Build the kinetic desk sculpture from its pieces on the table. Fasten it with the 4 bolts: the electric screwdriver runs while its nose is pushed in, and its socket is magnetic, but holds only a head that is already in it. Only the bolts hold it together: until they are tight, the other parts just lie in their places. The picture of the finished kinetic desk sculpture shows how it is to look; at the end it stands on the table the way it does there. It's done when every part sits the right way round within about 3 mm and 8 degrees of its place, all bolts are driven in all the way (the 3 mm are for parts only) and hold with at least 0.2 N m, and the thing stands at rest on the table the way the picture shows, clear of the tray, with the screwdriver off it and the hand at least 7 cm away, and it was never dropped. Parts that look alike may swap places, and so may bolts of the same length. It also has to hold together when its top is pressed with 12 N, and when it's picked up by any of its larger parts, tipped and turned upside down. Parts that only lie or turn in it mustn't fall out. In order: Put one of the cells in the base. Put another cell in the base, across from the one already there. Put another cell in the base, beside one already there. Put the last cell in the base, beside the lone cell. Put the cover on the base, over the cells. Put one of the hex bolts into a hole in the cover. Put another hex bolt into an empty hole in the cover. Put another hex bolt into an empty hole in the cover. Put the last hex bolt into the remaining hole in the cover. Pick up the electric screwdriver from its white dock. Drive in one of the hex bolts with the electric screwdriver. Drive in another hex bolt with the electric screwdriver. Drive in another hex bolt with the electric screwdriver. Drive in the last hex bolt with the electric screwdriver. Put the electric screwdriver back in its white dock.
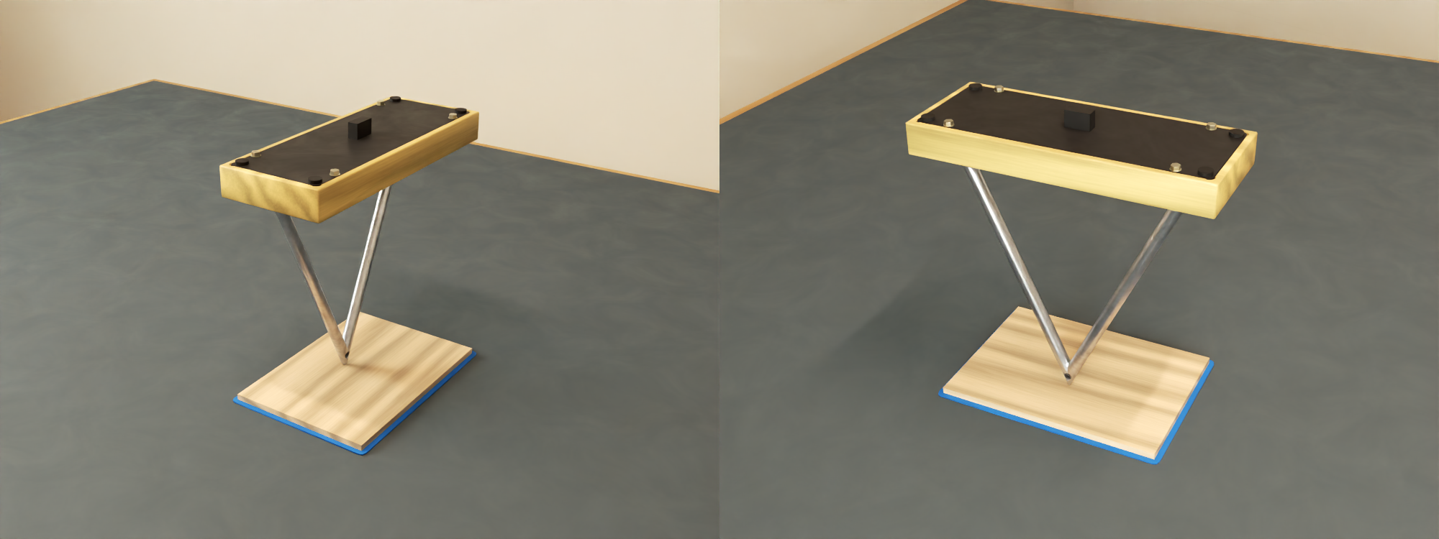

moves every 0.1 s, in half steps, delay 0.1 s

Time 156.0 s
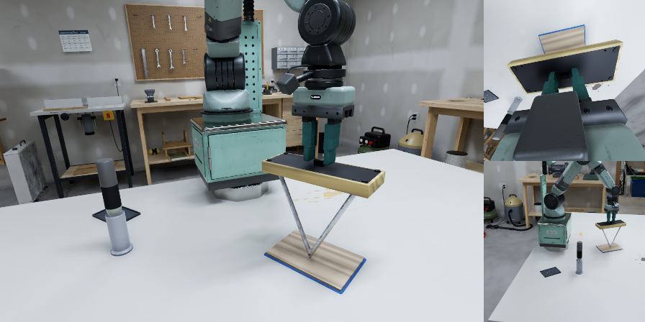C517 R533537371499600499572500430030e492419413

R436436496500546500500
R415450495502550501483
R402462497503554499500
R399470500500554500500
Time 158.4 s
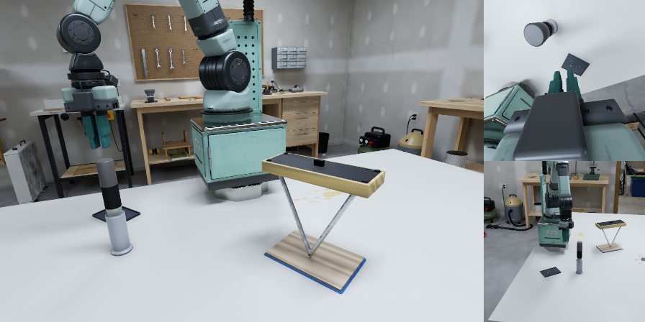C517 R411541404501600501400501506013e452417430

R448580537499552502500
R455586534500552500500
R468590525500550500500
R480586517499546502500
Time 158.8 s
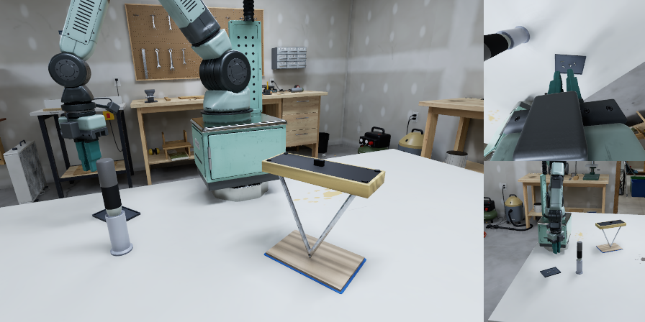C517 R402557411501600500408501540013e437429424

R489570509501536503500
R496552505500526500500
R500528500500514500500
R500512500500506500500
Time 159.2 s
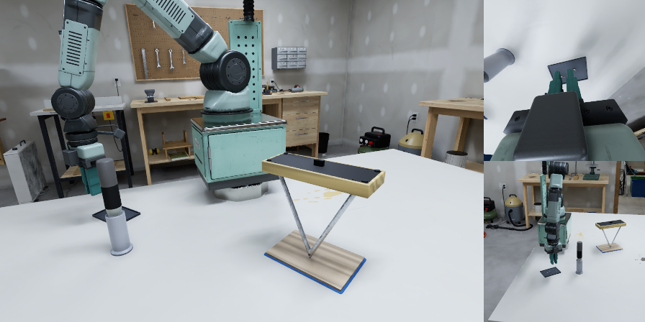C517 R400571413501600500421500561013e429437420

R500504500500502500500
hold
hold
hold
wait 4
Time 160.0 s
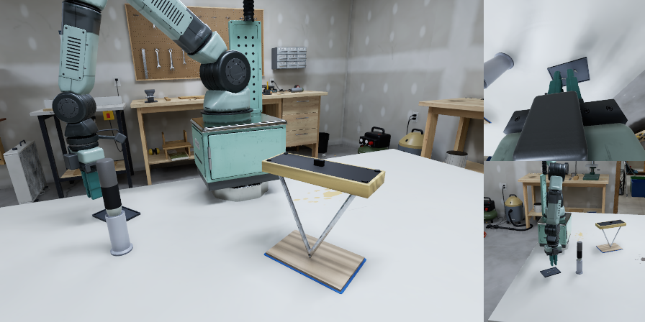C517 R400572413501600501422500563013e429438420

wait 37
R502502501499498502500
R502502501499494502500
R504504501497482501500
R506506502495468503500
R509508503495458503500
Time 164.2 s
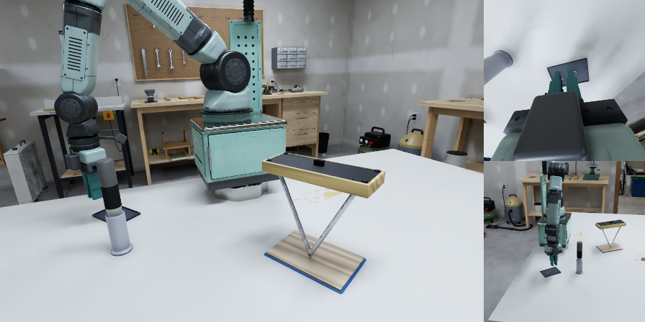C517 R401573413499600499416500555013e427438423

R512508502493454502500
R513510500493452502500
R512510502492448504500
R513510500491450501500
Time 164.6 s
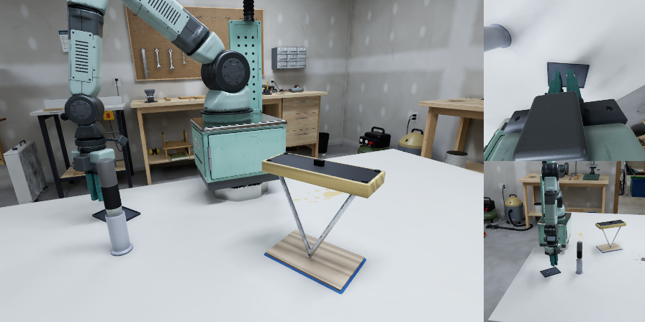C517 R403575413499600494402500521013e422438430

R515510501492450499500
R513510500492450499500
R512512502492450499500
R514512502492450497500
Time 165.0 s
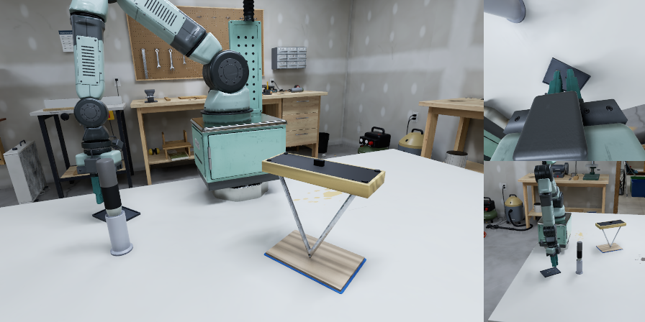C517 R406577413502599487401500483013e417441439

R514510502492450497500
R514510502492450497500
R514512502493450496500
R514512502494450494500
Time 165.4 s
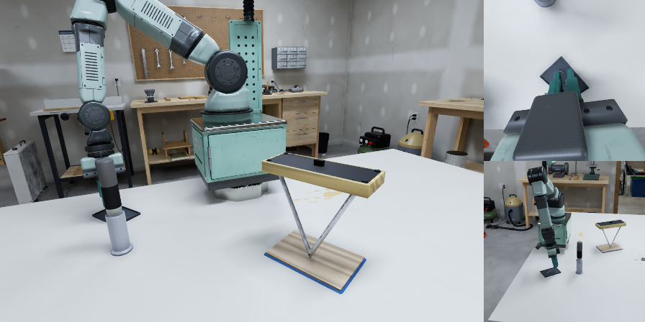C517 R409580414510598484415500448013e412445446

R514512502494448494500
R512512502493450496500
R509512503496454494500
R507512504497462495500
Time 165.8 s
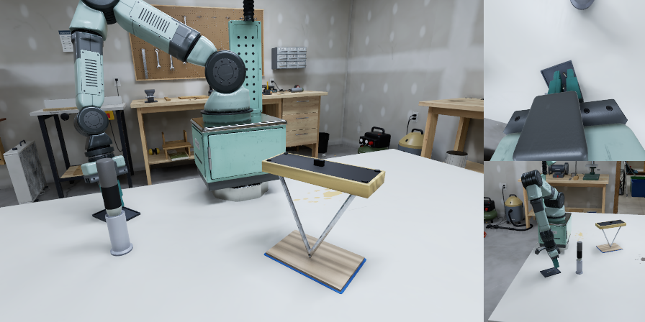C517 R412582414520597485441500419013e408450452

R506514502497472497500
R504512501499484497500
R502508501
R500506500500498500500
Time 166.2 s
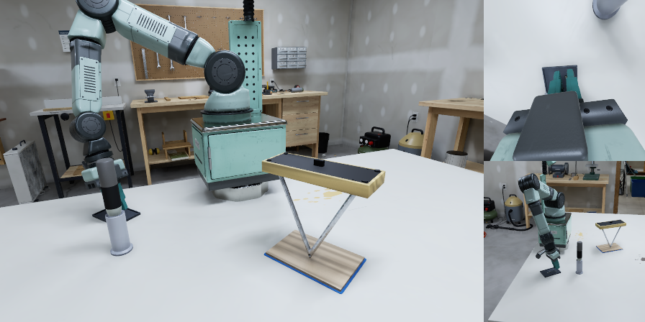C517 R413585415525596488457500410013e405453453

hold
hold
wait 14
R501506498501502503500
R501512498504502508500
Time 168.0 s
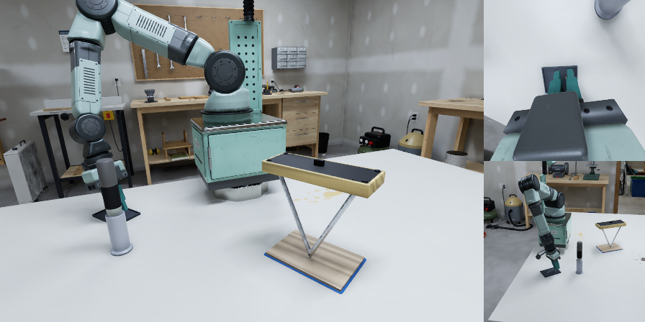C517 R413586415525596488457500410013e405454451

R500518500507504511500
R500522500506504513500
R500518500505502510500
R500512500503502505500
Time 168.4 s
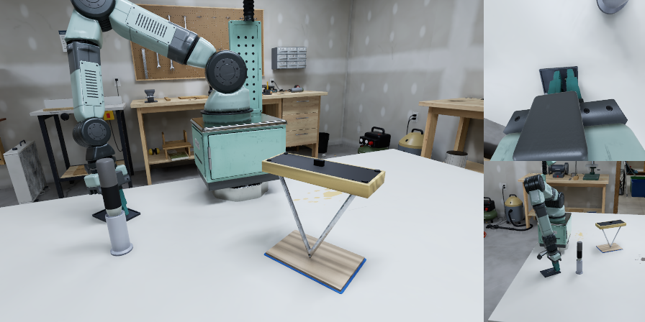C517 R413590415517598492455500411013e408454440

hold
R500502500
hold
R500502500500500500487
hold
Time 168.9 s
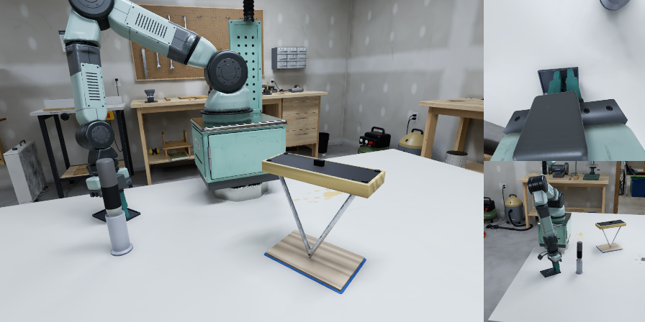C517 R413591415516598492454500411013e408454439

hold
hold
hold
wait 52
R502496501
